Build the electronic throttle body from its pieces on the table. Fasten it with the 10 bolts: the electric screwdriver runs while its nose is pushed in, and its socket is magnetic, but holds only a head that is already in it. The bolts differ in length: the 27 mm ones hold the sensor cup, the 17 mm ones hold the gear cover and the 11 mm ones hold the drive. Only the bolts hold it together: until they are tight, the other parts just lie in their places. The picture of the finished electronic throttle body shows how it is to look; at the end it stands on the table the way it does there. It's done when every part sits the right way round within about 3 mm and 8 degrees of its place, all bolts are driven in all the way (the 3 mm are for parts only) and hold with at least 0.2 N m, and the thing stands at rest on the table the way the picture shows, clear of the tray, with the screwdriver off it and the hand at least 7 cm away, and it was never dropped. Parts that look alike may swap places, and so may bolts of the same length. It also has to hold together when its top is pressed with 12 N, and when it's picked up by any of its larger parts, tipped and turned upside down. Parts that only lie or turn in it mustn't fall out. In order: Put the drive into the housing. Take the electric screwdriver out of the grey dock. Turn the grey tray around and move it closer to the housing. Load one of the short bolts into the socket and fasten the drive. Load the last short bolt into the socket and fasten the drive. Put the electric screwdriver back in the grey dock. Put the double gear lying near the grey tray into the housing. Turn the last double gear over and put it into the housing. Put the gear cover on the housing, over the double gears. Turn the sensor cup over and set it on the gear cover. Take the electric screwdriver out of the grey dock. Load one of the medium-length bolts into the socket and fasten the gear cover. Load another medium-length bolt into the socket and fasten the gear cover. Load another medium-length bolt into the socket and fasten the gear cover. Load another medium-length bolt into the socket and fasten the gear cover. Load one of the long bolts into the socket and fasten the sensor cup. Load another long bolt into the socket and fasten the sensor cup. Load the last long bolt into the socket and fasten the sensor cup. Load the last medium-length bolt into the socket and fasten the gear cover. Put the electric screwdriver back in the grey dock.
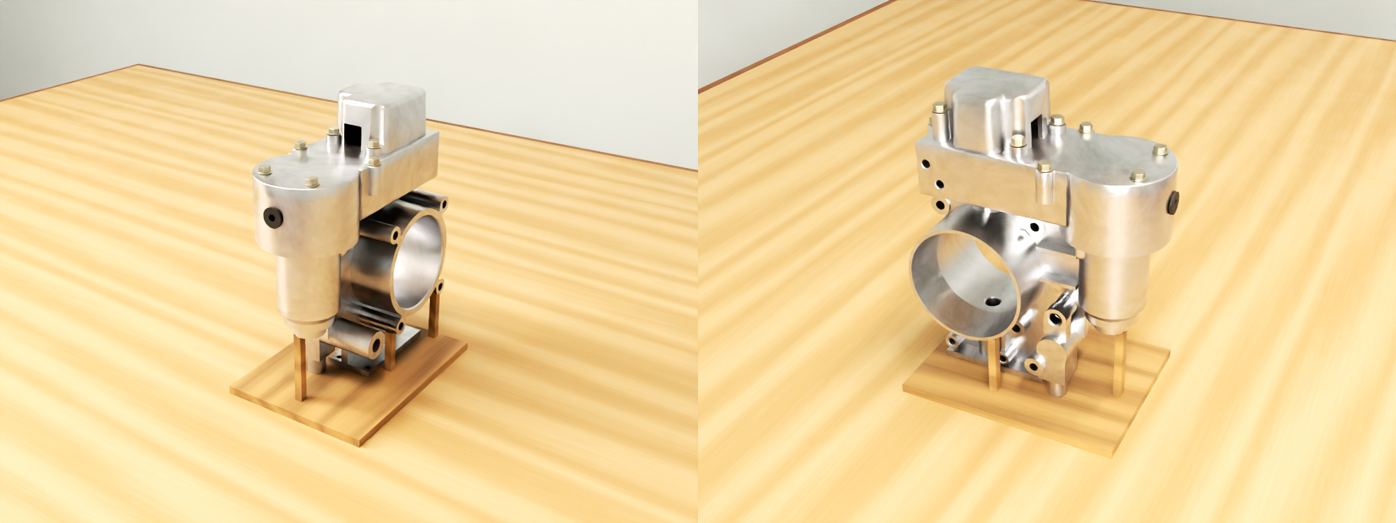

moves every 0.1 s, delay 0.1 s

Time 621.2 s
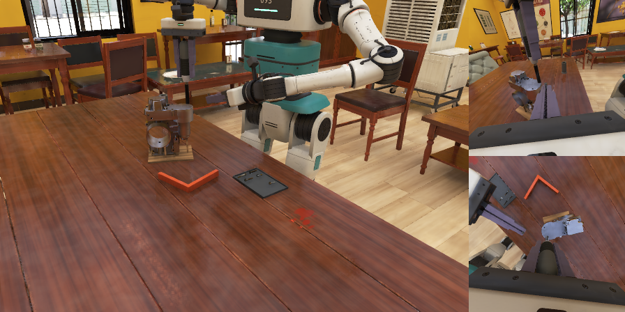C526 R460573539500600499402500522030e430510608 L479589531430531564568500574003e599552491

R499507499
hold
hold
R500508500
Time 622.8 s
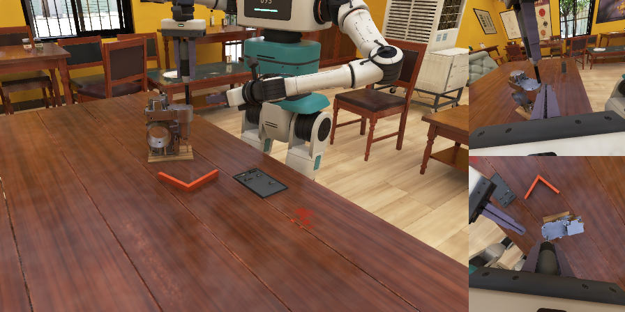C526 R460574539500600499402500521030e430510608 L479589531430531564568499574003e599552491

hold
hold
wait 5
R499505500 L499498500
hold
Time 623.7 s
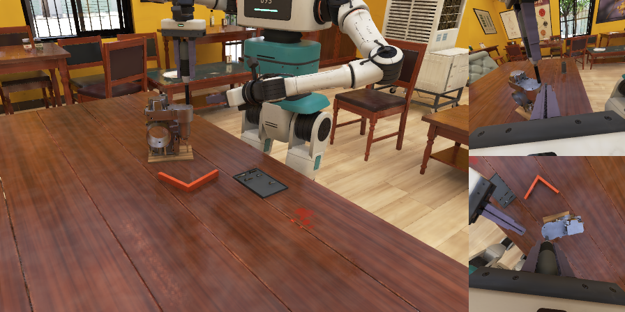C526 R460574539500600499402500522030e430510608 L479589531430531564568499574003e599552491

hold
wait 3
R499502500
R499498500
R501492499500498500500
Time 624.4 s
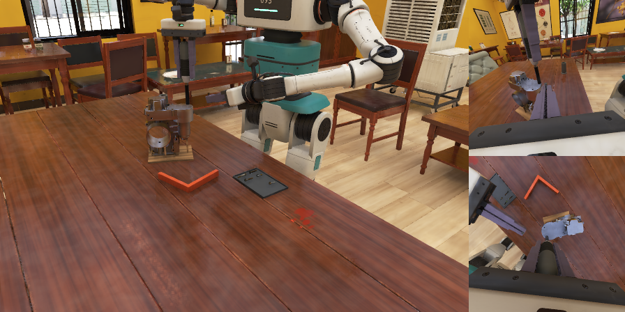C526 R460573539500600499402501522030e430510608 L479589531430531564568499574003e599552491

R505485497500496500500
R513475494500492500500
R520472493500487500500
R525474490500483500500
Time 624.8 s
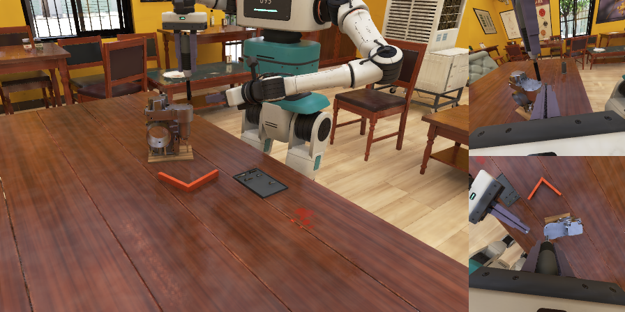C526 R463567538501600499401501515030e431507606 L478589531430531565568499574003e599552491

R529477488500480500500
R527482490500482500500
R521488492499486500500
R512495494499491500500
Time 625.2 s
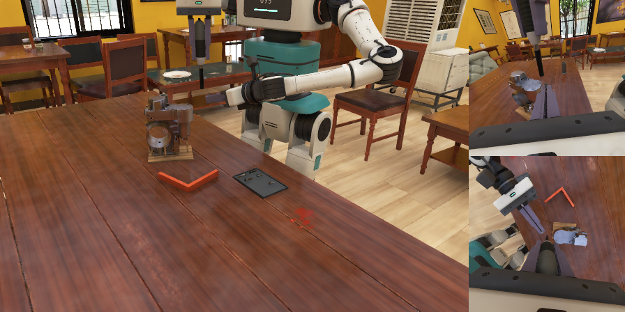C526 R475557533501600500401501487030e438502598 L478589531430531565568499574003e599552491

R505500497500496500500 L500500500
R502502499
hold
hold
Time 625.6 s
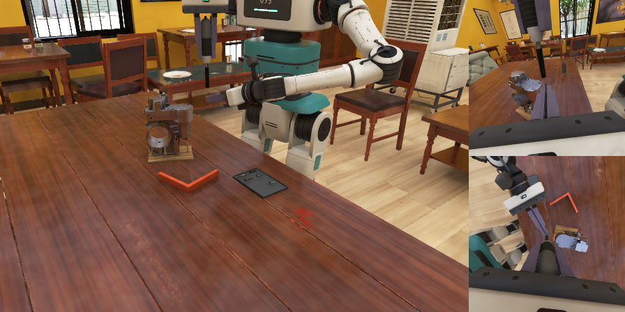C526 R478556531500600499402500479030e440502595 L478589531430531565568499574003e599552491

hold
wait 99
R500499500500499500500
R501502500500483500500
R502507500500461500500
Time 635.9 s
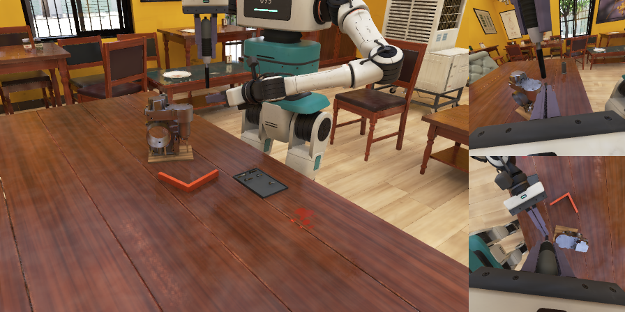C526 R478556531500600499402500479030e440502595 L478589531430531564568499574003e599552491

R501508500500449500500
R500506500500446500500
R500504500500462500500
R500503500
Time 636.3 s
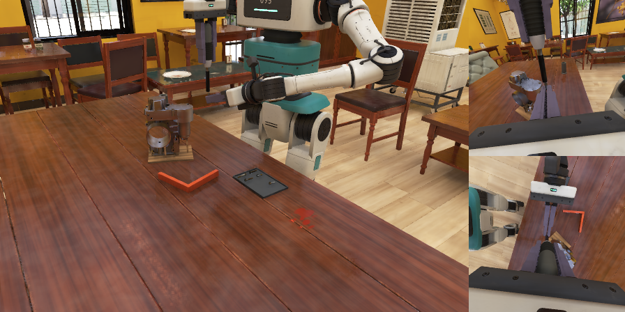C526 R478560531501600500439500421030e439506595 L478589531430531564568499574003e599552491

R500502500500514500500
R500501500500539500500
R500500500500551500500
R500499500500554500500
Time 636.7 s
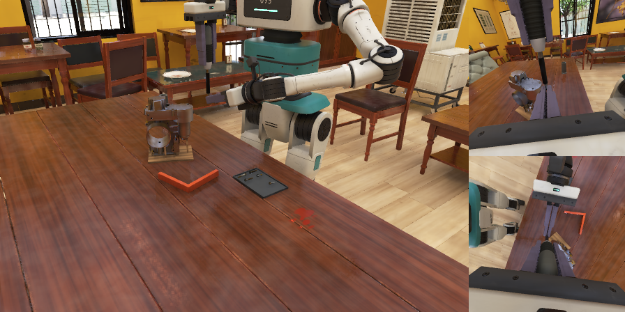C526 R478561531501600500428501431030e439506595 L479589531430531564568499574003e599552491

R500500501500554500500
R500500501500554500500e500491503
R500500500500555500500
R501500500500554500500
